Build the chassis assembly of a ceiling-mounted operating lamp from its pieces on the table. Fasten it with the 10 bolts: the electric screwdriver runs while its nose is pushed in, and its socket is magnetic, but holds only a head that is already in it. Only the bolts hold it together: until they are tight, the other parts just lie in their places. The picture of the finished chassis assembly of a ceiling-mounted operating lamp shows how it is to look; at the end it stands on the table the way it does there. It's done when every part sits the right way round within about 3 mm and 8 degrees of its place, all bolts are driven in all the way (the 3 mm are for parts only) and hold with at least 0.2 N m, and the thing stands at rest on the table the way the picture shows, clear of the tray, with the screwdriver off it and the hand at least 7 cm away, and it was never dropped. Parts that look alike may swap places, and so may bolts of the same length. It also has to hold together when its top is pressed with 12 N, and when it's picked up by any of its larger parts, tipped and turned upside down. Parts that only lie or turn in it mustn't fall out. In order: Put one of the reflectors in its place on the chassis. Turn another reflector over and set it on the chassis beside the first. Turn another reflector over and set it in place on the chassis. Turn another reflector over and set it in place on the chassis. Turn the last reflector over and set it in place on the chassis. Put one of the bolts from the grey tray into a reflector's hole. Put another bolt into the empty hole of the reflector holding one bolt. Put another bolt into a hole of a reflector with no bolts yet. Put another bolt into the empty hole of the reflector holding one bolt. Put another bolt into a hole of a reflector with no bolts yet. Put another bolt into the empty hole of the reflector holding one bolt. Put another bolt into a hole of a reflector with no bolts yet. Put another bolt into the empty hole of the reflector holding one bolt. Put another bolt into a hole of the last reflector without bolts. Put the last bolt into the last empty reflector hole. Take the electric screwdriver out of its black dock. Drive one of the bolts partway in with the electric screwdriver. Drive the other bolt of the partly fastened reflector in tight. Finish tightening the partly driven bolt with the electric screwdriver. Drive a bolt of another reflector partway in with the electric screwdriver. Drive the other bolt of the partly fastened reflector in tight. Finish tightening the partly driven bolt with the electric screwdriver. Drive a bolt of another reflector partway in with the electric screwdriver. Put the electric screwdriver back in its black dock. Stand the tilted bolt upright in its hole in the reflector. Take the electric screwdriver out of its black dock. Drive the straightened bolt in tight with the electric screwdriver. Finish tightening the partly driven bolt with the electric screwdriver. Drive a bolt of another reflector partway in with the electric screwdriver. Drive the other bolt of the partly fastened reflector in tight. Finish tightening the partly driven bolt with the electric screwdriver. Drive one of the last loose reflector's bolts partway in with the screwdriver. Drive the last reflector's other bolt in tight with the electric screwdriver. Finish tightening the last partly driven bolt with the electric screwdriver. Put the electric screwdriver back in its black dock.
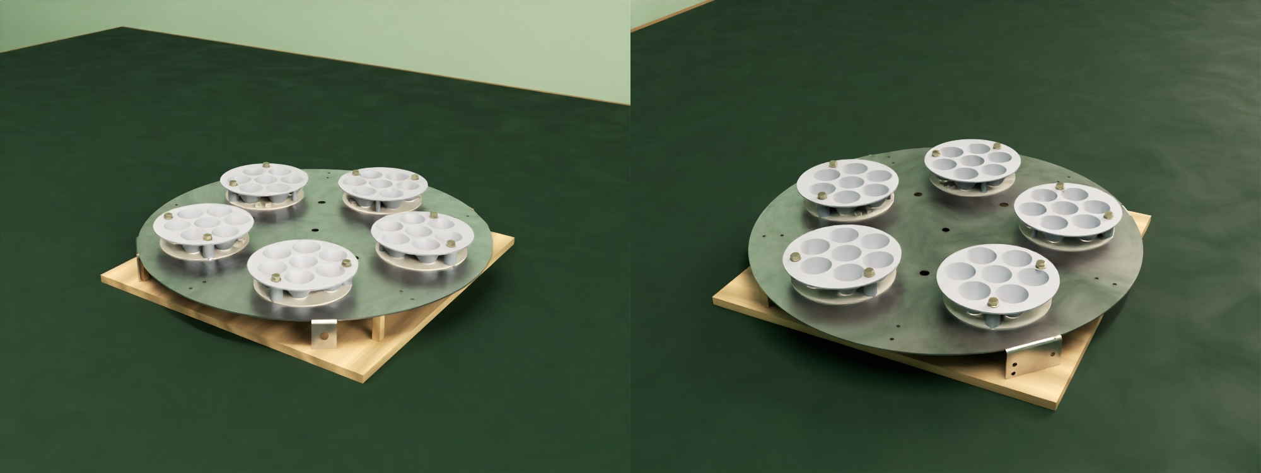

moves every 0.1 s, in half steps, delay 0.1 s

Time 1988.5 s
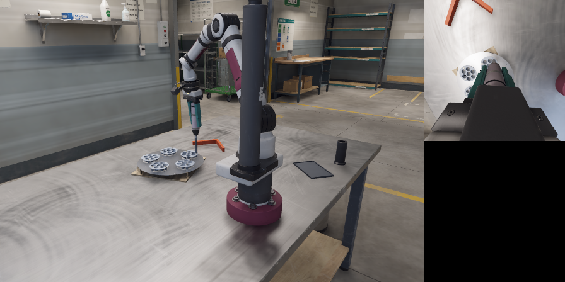C519 R486585549510599507563500422032

hold
hold
hold
R500508500
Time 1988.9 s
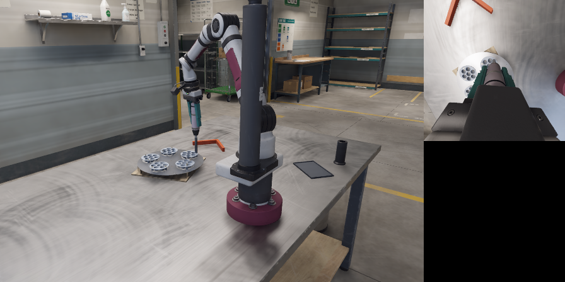C519 R486585549510599507563500422032

hold
hold
hold
hold
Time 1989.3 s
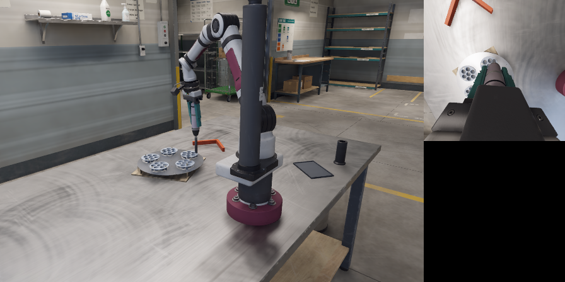C519 R486585549510599507563500422032

hold
hold
hold
R500508500
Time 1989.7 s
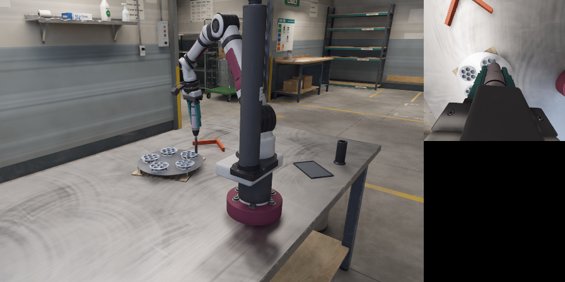C519 R486585549510599507563500422032

hold
hold
hold
hold
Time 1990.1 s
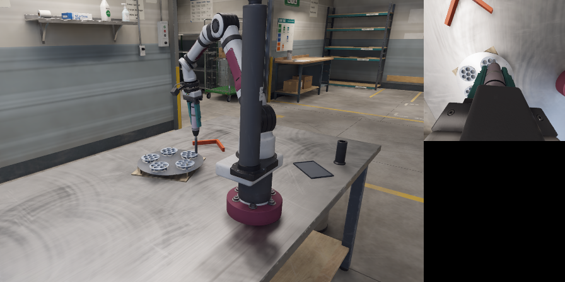C519 R486585549510599507563500422032

hold
hold
hold
R502508500
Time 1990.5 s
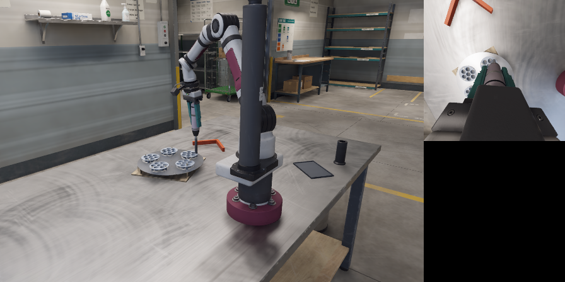C519 R486585549510599508563500422032

hold
hold
R500506500
hold
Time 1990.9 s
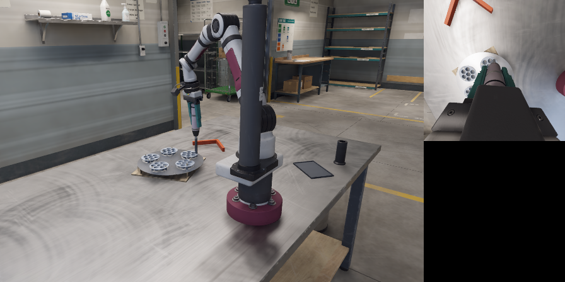C519 R486586549510599507563500422032

hold
hold
hold
hold
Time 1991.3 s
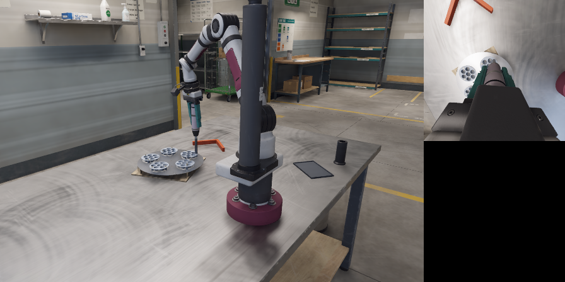C519 R486586549510599508563500422033

R500508500
hold
hold
hold
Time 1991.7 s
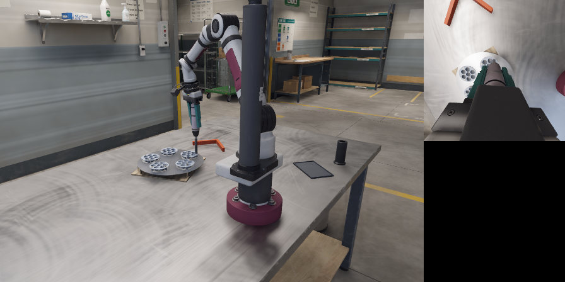C519 R486586549510599508563500422033

hold
hold
hold
hold
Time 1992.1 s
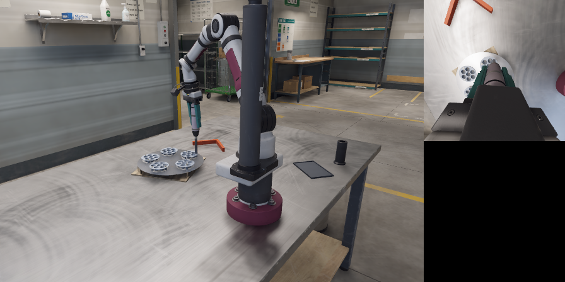C519 R486586549510599508563500422033

hold
hold
hold
hold
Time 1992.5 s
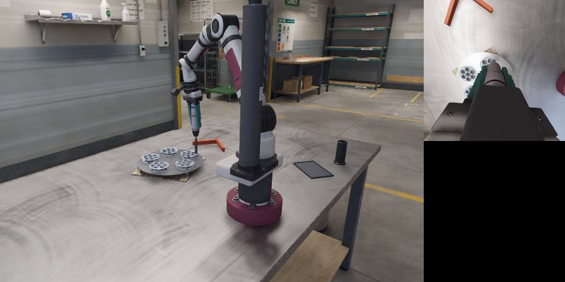C519 R486586549510599508563500422033

hold
hold
hold
hold
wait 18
